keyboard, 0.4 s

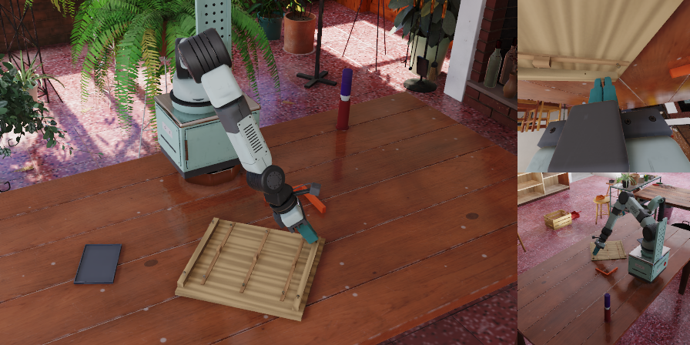R 151 1020 1301, 55 83 6, -12 1 99, 6. Camera 1068, 1 54 84, 100 -2 0

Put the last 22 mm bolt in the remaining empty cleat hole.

> f2 x6
